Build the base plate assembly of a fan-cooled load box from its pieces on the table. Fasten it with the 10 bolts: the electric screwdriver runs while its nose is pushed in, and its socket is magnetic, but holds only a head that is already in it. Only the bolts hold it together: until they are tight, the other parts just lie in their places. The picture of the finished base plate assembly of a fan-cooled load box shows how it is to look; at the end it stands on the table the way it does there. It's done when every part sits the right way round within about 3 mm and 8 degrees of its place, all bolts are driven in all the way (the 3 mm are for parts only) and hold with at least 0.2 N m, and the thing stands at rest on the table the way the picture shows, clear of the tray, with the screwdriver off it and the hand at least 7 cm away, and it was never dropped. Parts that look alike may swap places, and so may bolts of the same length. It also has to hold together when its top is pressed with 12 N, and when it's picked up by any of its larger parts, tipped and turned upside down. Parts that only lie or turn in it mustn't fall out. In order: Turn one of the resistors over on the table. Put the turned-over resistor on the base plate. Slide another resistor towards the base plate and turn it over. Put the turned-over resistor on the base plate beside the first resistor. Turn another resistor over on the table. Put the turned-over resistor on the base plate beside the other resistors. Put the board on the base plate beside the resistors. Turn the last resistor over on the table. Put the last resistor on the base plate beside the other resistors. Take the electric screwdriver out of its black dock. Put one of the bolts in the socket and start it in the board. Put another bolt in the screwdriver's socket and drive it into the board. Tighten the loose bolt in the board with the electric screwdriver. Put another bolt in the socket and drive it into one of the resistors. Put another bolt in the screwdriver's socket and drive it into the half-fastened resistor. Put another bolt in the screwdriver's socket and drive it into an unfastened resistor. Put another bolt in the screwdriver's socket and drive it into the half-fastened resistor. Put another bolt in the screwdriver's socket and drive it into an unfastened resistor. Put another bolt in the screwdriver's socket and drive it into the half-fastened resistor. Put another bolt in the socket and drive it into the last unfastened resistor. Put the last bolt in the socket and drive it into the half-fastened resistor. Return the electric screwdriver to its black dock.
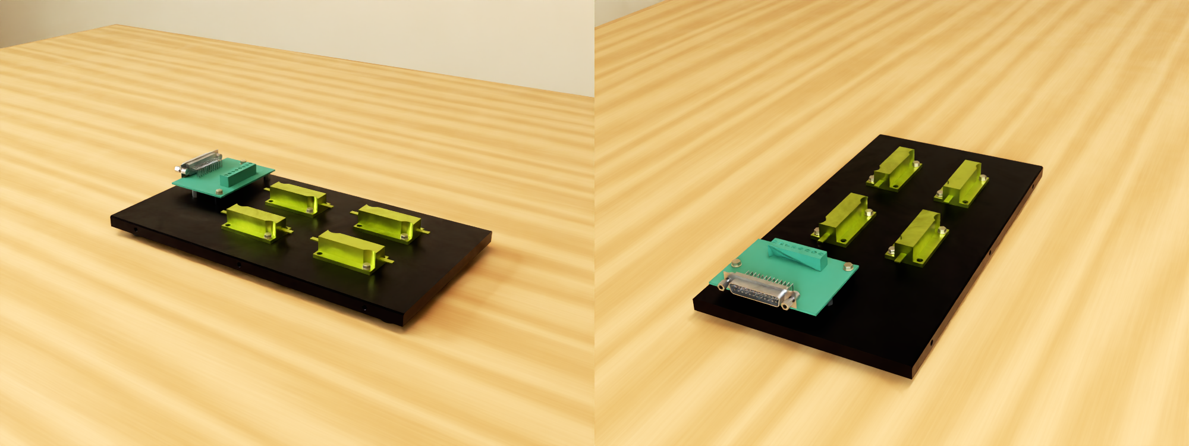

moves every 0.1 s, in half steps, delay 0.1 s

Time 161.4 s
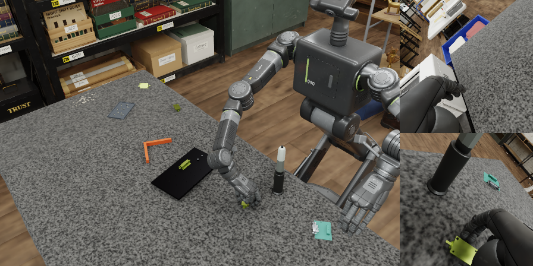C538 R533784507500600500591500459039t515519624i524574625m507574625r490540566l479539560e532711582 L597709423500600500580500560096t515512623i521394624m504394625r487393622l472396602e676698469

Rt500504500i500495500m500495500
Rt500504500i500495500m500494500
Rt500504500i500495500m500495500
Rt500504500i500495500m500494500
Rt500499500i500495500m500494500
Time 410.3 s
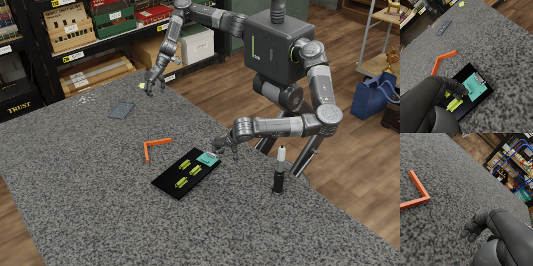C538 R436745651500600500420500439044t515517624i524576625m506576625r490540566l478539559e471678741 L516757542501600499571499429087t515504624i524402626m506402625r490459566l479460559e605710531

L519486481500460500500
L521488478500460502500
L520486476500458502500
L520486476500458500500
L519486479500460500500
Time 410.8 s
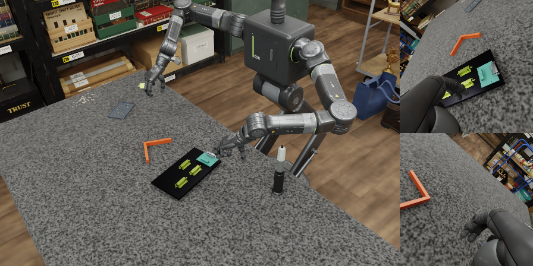C538 R436745651500600500420499439044t515517624i524576625m506576625r490540566l478539559e471678741 L520754537500600500591500459087t515504624i524402626m506402625r490459566l479460559e617706531

L518486477500460500500
L518486477500460500500
L520486476500460500500
L521486478500458500500
L521486478500460500500
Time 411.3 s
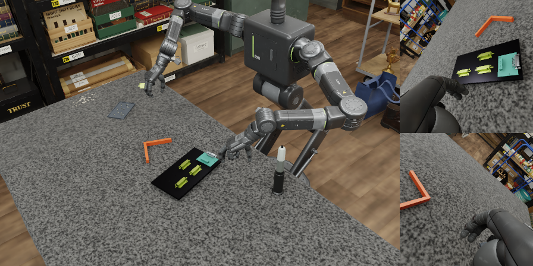C538 R436745651500600500420499439044t515517624i524576625m506576625r490540566l478539559e471678741 L525751531501600500600499494087t515504624i524402626m506402625r490459566l479460559e625703531

L519486479500460500500
L521486478500458500500e521482503
L521486478500460500500
L520486476500460500500
L518488477500460500500
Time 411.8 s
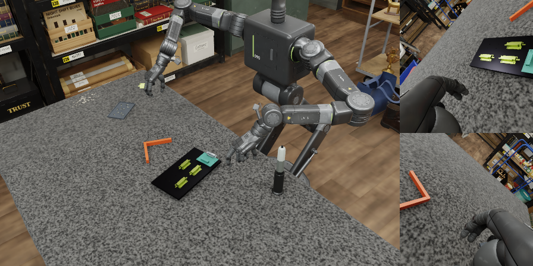C538 R436745651499600500420499439044t515517624i524576625m506576625r490540566l478539559e471677741 L530748525500600500596500529087t515504624i524402626m506402625r490459566l479460559e631699532

L516488477500460500500
L517490479500462500500
L513492482500470500500
L510494486500478500500
L507496491500488500500
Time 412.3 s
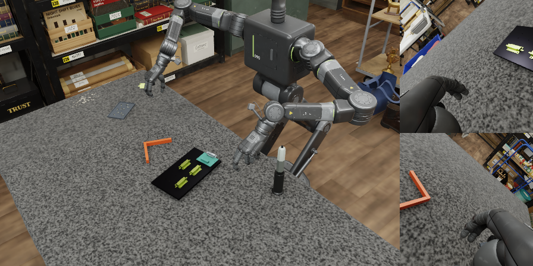C538 R436745651499600500420499439044t515517624i524576625m506576625r490540566l478539559e471677741 L534745520500600500582500557087t515504624i524402626m506402625r490459566l479460559e633698532

hold
hold
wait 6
B500499500
B497494500
B493486500
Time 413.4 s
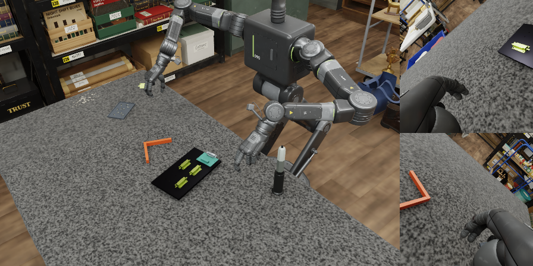C538 R436745651499600500420499439044t515517624i524576625m506576625r490540566l478539559e471677741 L534745519500600500580500560087t515504624i524402626m506402625r490459566l479460559e633698532

B488476500
B483467500
B479459500
B476451501
B474446501
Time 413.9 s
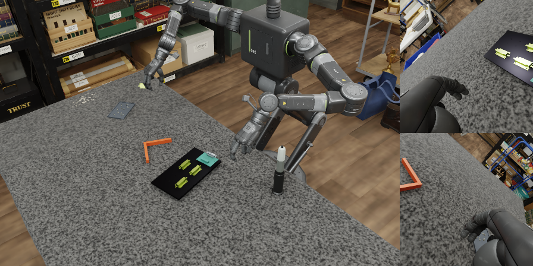C538 R433745669499600500420499439044t515517624i524576625m506576625r490540566l478539559e469677757 L531745537500600500580500560087t515504624i524402626m506402625r490459566l479460559e630698548

B471443500
B470440500
B470439500
B470440501
B471442501
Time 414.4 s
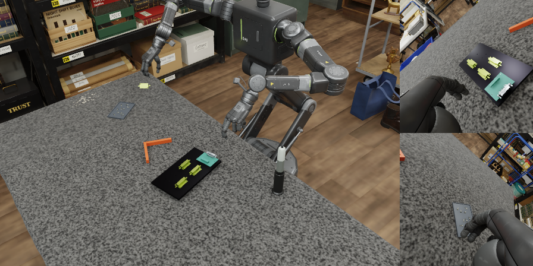C538 R426745703499600500421499439044t515517624i524576625m506576625r490540566l478539559e462677790 L524745572500600500580500560087t515504624i524402626m506402625r490459566l479460559e624698582

B473446501
B476452500
L501500496500500500500 B479458500
L501502496 B484467500
B488476500
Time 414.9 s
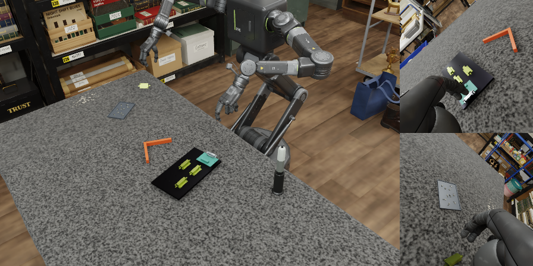C538 R420745733500600499421499439044t515517624i524576625m506576625r490540566l478539559e456677821 L519745601500600500580500560087t515504624i524402626m506402625r490459566l479460559e618698612

B492485500
hold
hold
hold
hold
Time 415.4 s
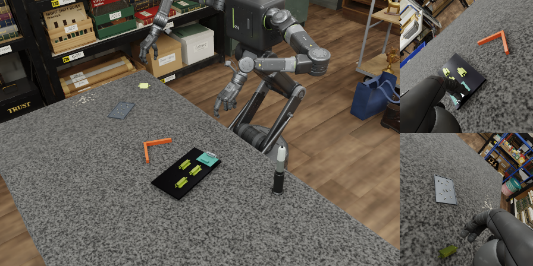C538 R420745737499600500421499439044t515517624i524576625m506576625r490540566l478539559e454677828 L518745606500600500580500560087t515504624i524402626m506402625r490459566l479460559e617698620

hold
hold
L500496502
hold
hold
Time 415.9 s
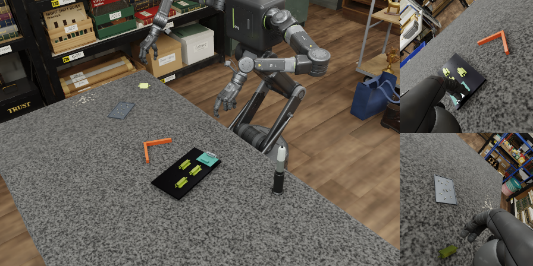C538 R419745738499600500421499439044t515517624i524576625m506576625r490540566l478539559e454677828 L518745606500600500580500560087t515504624i524402626m506402625r490459566l479460559e617698620

hold
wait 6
R498500500500498500500
R496502501500494500500
R490508502500484500500
R484514503500474500500t500501500m500499500
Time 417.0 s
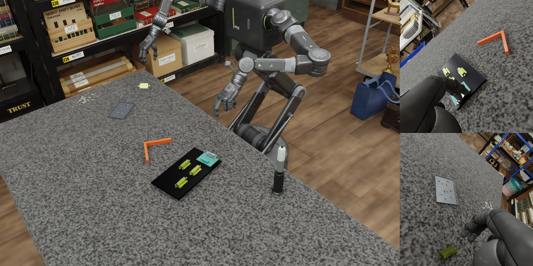C538 R419745738500600500422499438044t515517624i524576625m506576625r490540566l478539559e454677828 L518745606500600500580500560087t515504624i524402626m506402625r490459566l479460559e617698620

R476520502500466500500t500504500i500499500m500498500
R474524502500462500500t501512499i499495500m500495499r500500499l501500499e498514498
R472524501500460500500t501521496i499490499m500491498r500500497l501500497
R472522501500460500500t503531490i499484496m499485495
R469520499498460500500t502523492i499486497m499487496r500500497
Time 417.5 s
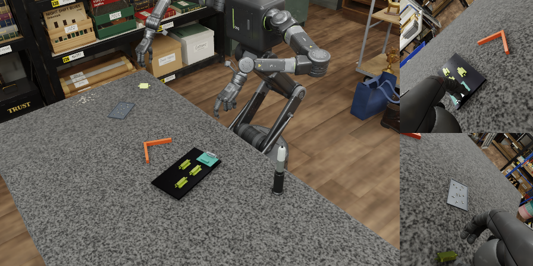C538 R413751738500600500443500418029t516527623i523571625m506571624r490540565l479539558e454680828 L518746606500600500580500560087t515504624i524402626m506402625r490459566l479460559e617699620

R471522499498460502500t501512496m500491498r500500497l500500498
R471524499498460502500t499495503i500499501m500499501l500501498
R472524501500458500500t498478508i501508503m501508504r500500502l500500502
R472522503500460500500l500499503
R476518502500464500500r500499503
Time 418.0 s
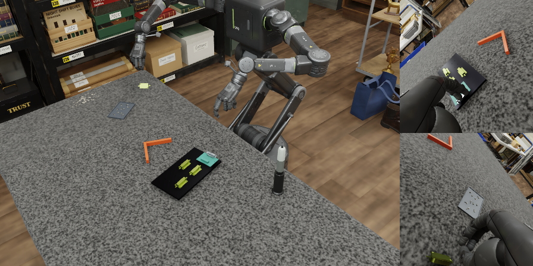C538 R406757738500600500474500403004t516542620i523561624m506561622r490540561l479540555e450683822 L518745606500600500580500560087t515504624i524402626m506402625r490459566l479460559e617699620

R482514501500472502500r500500502l500500502
R488510500500480502500r500500502
R494504501498488500500
Rl500500501
R502498502
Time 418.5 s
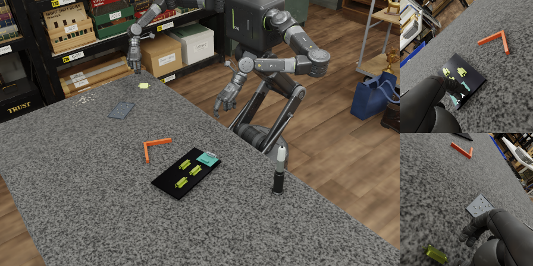C538 R401761738500600500497500400025t515526624i523567625m507567625r490540565l479539559e448688816 L518745606500600500580500560087t515504624i524402626m506402625r490459566l479460559e617699620

hold
hold
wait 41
R502504502
R502512502498500500500
R504526501494500501500
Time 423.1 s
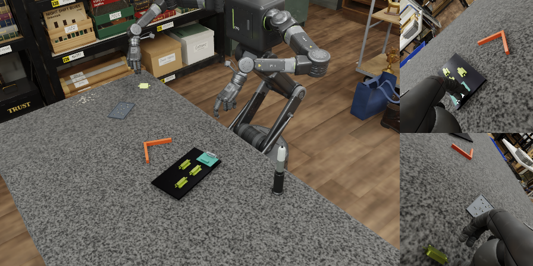C538 R401761738500600499497499400025t515526624i523567625m507567625r490540566l479539559e448688816 L518745606500600500580500560087t515504624i524402626m506402625r490459566l479460559e617699620

R508542499488500500500
R510556498484500501500
R510560500484500501500e506536501
R507554503488500502500
R506542499492500501500
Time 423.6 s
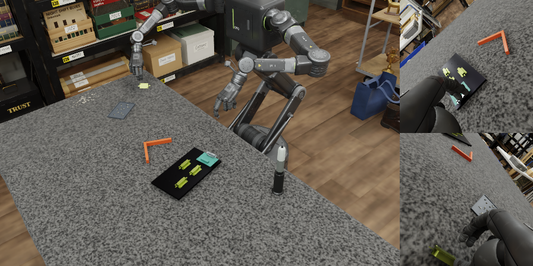C538 R403773737500599489497489401025t515526624i523567625m507567625r490540566l479539559e449696817 L518745606500600500580500560087t515504624i524402626m506402625r490459566l479460559e617699620

R504532499
R502524502
R500518502
R502512502
hold
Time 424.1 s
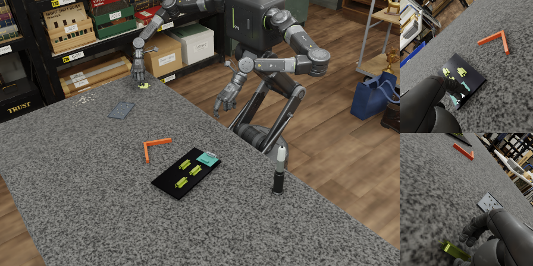C538 R403781737500599486497486401025t515526624i523567625m507567625r490540566l479539559e449701815 L518745606500600500580500560087t515504624i524402626m506402625r490459566l479460559e617698620

hold
R500498500
Rt500505500i500495500m500496501
hold
Rt500502500i500498500m500498500
Rt500505499i500498499m500498499
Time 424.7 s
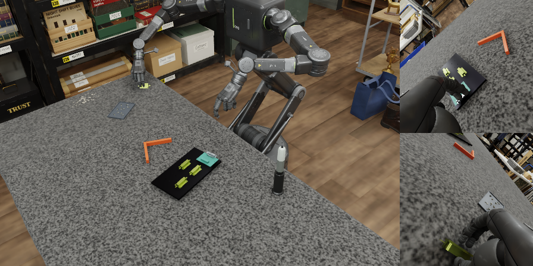C538 R403782737500599486497486401019t515530624i523563625m507564626r490540566l479539559e449701815 L518745606500600500580500560087t515504624i524402626m506402625r490459566l479460559e617698620

Rt500509498i500496499m500496498r500500497l500500498
Rt500511497i500494499m499495498l501500497
Ri500496499r500500497
Rt501506498i499497499m500497499r500500497l501501497
Rt500502499m500499500
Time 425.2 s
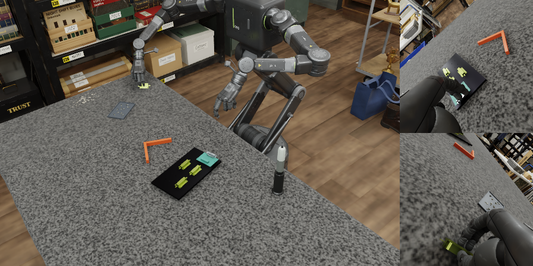C538 R403782737500599486497486401004t515539622i524559624m506559623r490540563l479539557e449701815 L518745606500600500580500560087t515504624i524402626m506402625r490459566l479460559e617698620

Rt500503500m500498500r500500497l500500498
Rr500501497l500500498
Ri500498500l500500498
Rt501504499i500497500m500497500r500501498l500501498
Rt501505498m500497499r500501498l500501498
Ri500496499m500496499
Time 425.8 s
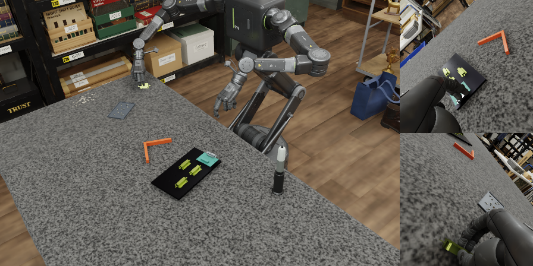C538 R403782737500599486497486401002t516540623i523557625m506558624r490541558l479540553e449701815 L518745606500600500580500560087t515504624i524402626m506402625r490459566l479460559e617698620

Rt500506498r500501499l500501499
Rr500501499
hold
Rr499501499
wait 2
R502500500
R504500497508500499500
R503498493516500499500
R504496489524500500500
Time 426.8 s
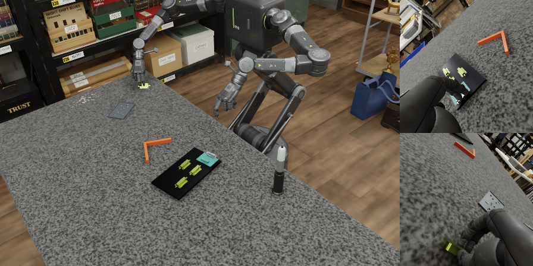C538 R403782737500599489497489401002t515540623i523557624m506557624r490543556l478541551e449701815 L518745606500600500580500560087t515504624i524402626m506402625r490459566l479460559e617698620

R504496487532500499500
R504496485536498498500e476460441
R502498486538500498500t501507498
R502500486540500499500i500498500m500497499
R502500486542500499500
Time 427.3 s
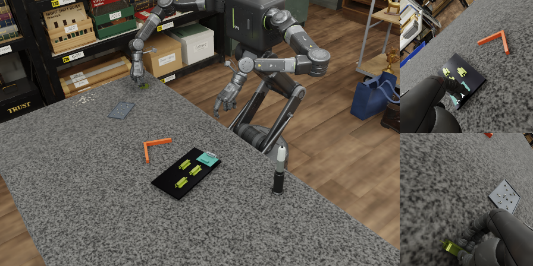C538 R404781735501598518497518402001t515540623i523556624m506557624r490543556l478541551e444693803 L518745606500600500580500560087t515504624i524402626m506402625r490459566l479460559e617698620

R502502486540500499500
R500502486540500499500i499497499m500496498
R500502488540500499500m500496499e498506415
R500504488540500499500t502508497
R500504488538500500500
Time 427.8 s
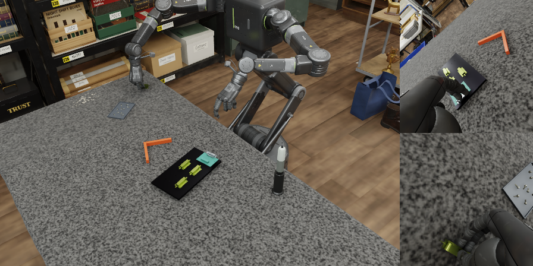C538 R403781732502586551498551414001t515540623i523556625m506557624r490543556l478541551e442689783 L518745606500600500580500560087t515504624i524402626m506402625r490459566l479460559e617698620

R500504488534500498500e511530423
R501504492522500498500
R501502494t501508497i500497499
R501500496
R501500496t501509497
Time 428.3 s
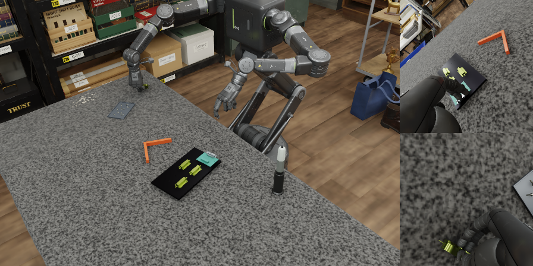C538 R403781730502574567498567426001t516539623i523556625m506556624r490543556l478541551e444694768 L518745606500600500580500560087t515504624i524402626m506402625r490459566l479460559e617699620

R501502496i500498500
R501502496t501506498i500499500m500498499
R501504494t500502499m500499500
R501504492t500501500i500501500m500501500
R502502489t500499500m500502500
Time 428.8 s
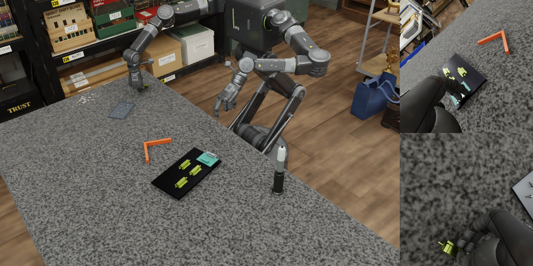C538 R403781729502574567498567426002t516538623i524555625m506555624r490543556l478541551e445695766 L518745606500600500580500560087t515504624i524402626m506402625r490459566l479460559e617699620

R502502489t500502500i500501500m500501500
R500500490t500501499i500501500m500501500
R500496488t500497500i500504500m500504501
R502490488t500492500i500507500m500507501r500500503l500500502
R502488488r500499504l500499503
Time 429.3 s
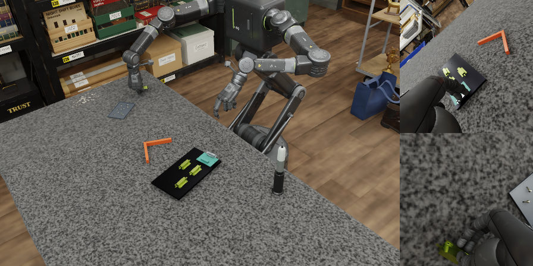C538 R403782725502574567498567426006t515537623i524558625m506558625r490543556l478541551e445696763 L518745606500600500580500560087t515504624i524402626m506402625r490459566l479460559e617699620

R501490492t500495501i500505501m500504501r500498507l501498506
Rm500502500l501498505
Rt500499501r500501504l500500503
Rr500500502l500500502
Rr500500502l500500502
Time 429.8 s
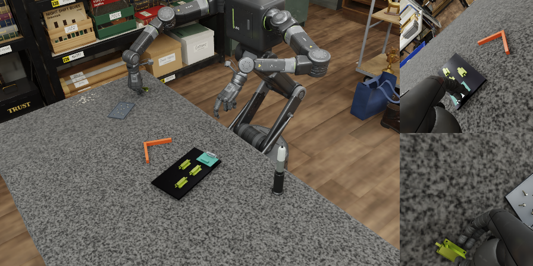C538 R403780724502574567498567426019t515530624i524564626m506564625r490541564l479540558e446696762 L518745606500600500580500560087t515504624i524402626m506402625r490459566l479460559e617699620

hold
hold
Rr500499501
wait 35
R500488502
R500468502
R498452502
R501444504
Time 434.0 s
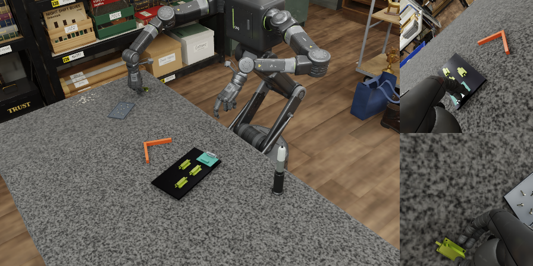C538 R403778724502574567498567426019t515529625i524564626m506564625r490540566l479539559e445694763 L518745606500600500580500560087t515504624i524402626m506402625r490459566l479460559e617699620

R503452504
hold
R500492502
hold
hold
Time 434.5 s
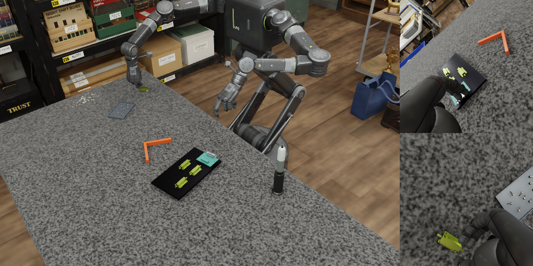C538 R403769724502575567498567425019t515529625i524564626m506564625r490540566l479539559e444689766 L518745606500600500580500560087t515504624i524402626m506402625r490459566l479460559e617699620

hold
hold
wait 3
B504497500
B513492500
B525485500
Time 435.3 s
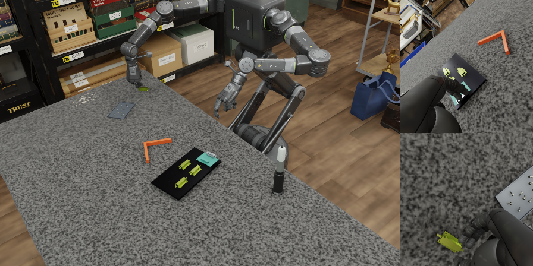C538 R403769724502574567498567426019t515529625i524564626m506564625r490540566l479539559e444689765 L518745606500600500580500560087t515504624i524402626m506402625r490459566l479460559e616699620

B537477500
B545472501
B550469501
B552468501
B551468500
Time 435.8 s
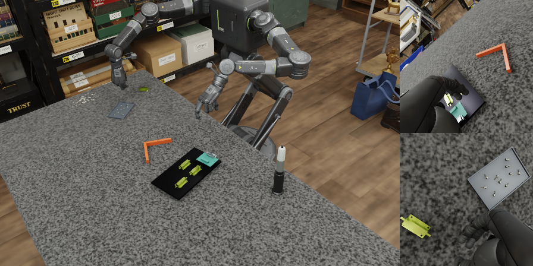C538 R379770721502575567498567426019t515529625i524564626m506564625r490540566l479539559e421689763 L494745604500600500580500560087t515504624i524402626m506402625r490459566l479460559e593699618

B546472500
B539476500
B529482501
B516490500
hold
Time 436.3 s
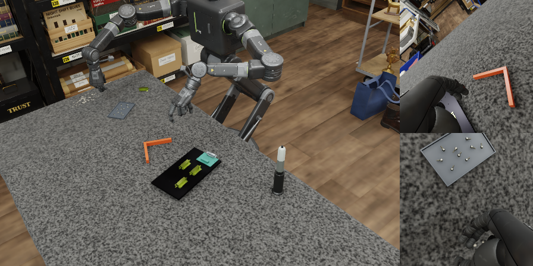C538 R352770718502575567499567425019t515529625i524564626m506564625r490540566l479539559e394689760 L467746601501600500580499561087t515504624i524402626m506402625r490459566l479460559e567698615

hold
hold
hold
hold
hold
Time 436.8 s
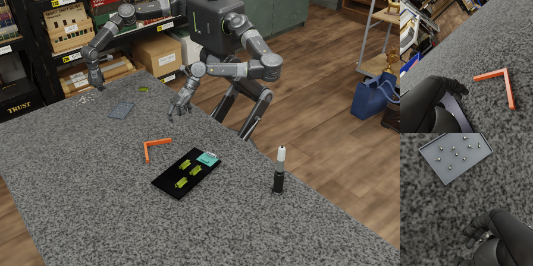C538 R352769718502575567498567425019t515529625i524564626m506564625r490540566l479539559e393689760 L467745601500600500580500560087t515504624i524402626m506402625r490459566l479460559e565699615

hold
hold
hold
hold
hold
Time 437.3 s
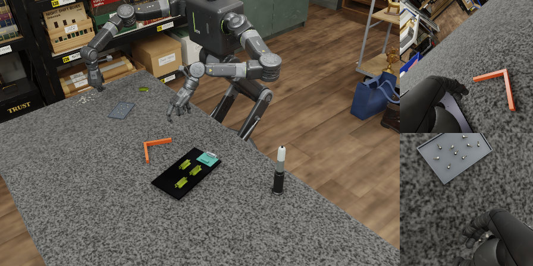C538 R352769718502575567498567426019t515529625i524564626m506564625r490540566l479539559e392689760 L467745601500600500580500560087t515504624i524402626m506402625r490459566l479460559e565699615

hold
hold
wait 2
R503498504
R509498507496500501500
R522496510490500500500
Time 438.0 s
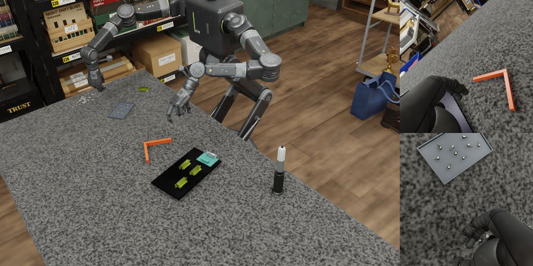C538 R352769718502575567498567425019t515529625i524564626m506564625r490540566l479539559e392689760 L467745601500600500580500560087t515504624i524402626m506402625r490459566l479460559e565699615

R545496517480500501500
R566494521470500501500
R584494527462500500500
R592494529460500501500t500499500i500501500m500501501e506478631
R596494530458500501500 Le498500500
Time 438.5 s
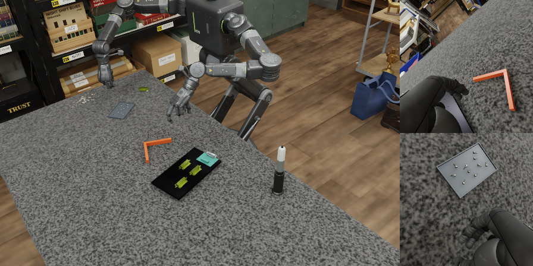C538 R366769722501588548498548412019t515529625i524564626m506564625r490540566l479539559e390683782 L467745601500600500580500560087t515504624i524402626m506402625r490459566l479460559e565699615

R598496528458502501500t500498500i500502500m500502500e524500620
R594492529458502501500t500498500i500502500m500502500
R595504535461500498500
R588498528461500498500t500496500i500503500m500504500
R579504521465500500500t500498500i500501500m500502500
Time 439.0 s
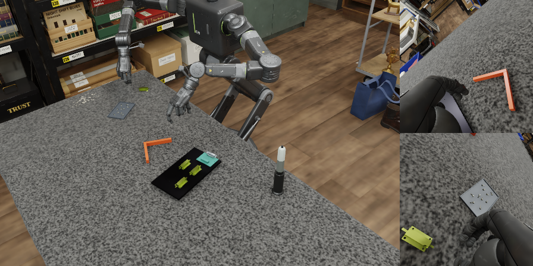C538 R390769728500599514497514401024t515527625i524567626m506567626r490540566l479539559e396683812 L467745601500600500580500560087t515504624i524402626m506402625r490459566l479460559e565700615

R551514512478500500500t500497500i500503500m500503500
R523522504490500500500e506506509
R504518499
hold
hold
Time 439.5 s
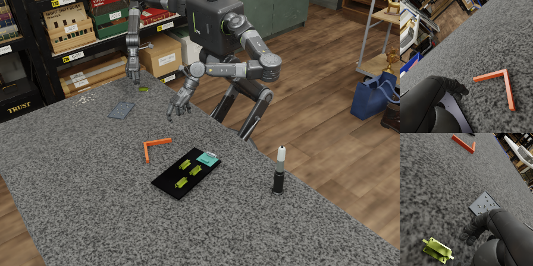C538 R399773730499600500497500400031t515524625i524570626m506570626r490540566l479539559e401687822 L467745601500600500580500560087t515504624i524402626m506402625r490459566l479460559e565699615

hold
hold
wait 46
R504502501
R512508502500498500500
R520518501
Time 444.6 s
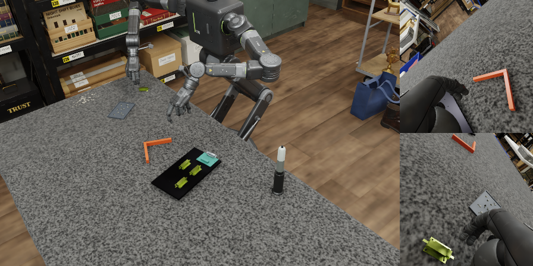C538 R399773730500600500497500400031t515524625i524570626m506570626r490540566l479539559e401687822 L467745601500600500580500560087t515504624i524402626m506402625r490459566l479460559e565699615

R526528500500498500500
R524534498500498500500
R520534499
R512530500
R504526501
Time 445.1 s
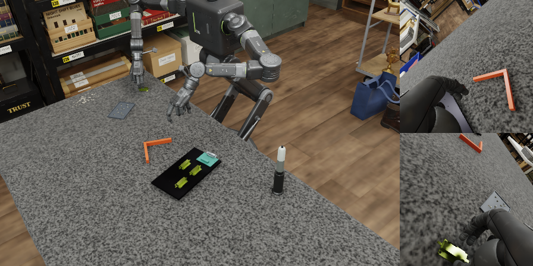C538 R404780729500600500499500400031t515524625i524570626m506570626r490540566l479539559e400691820 L467745601500600500580500560087t515504624i524402626m506402625r490459566l479460559e565699615

R500518502
R500512500
R500506500
hold
hold
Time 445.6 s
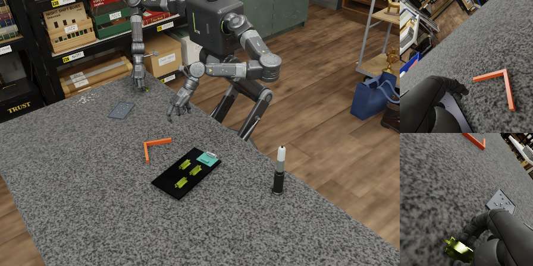C538 R405784729500600500498500400031t515524625i524570626m506570626r490540566l479539559e400693818 L467745601500600500580500560087t515504624i524402626m506402625r490459566l479460559e565699615

Rt500502500i500498500m500499500
Rt500507500i500494500m500494500
hold
Rt500506500i500494500m500494500
Rt500505500i500493500
Rt500505499i500499499m500499499
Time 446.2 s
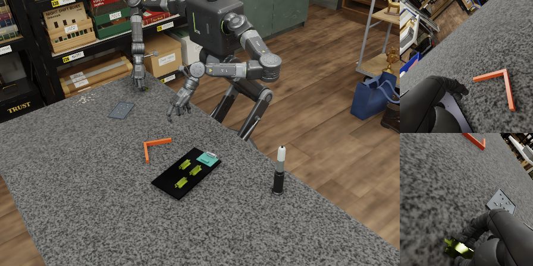C538 R405784729500600500498500400019t515530625i524564626m507565626r490540566l479539559e400693818 L467745601500600500580500560087t515504624i524402626m506402625r490459566l479460559e565699615

Rt500506499
Rt500505500
Rt500503499i500496500m500497499
Rt501506498i499493500m500494499r500501498l500500498
Rt501508497i499492499m499492498r500500497l501500497
Rt501509497m499494498
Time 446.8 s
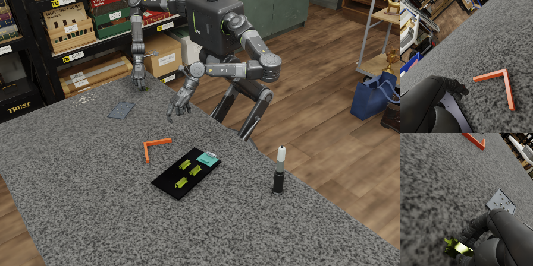C538 R405784730500600500498500400014t515534624i524562626m507564625r490540566l479539559e400693818 L467745601500600500580500560087t515504624i524402626m506402625r490459566l479460559e565699615

Rr500500497l501501497
Rr500500497
Rl500500498
Rr500500497l500500498
Rl500500498
Rr500501497l500501498
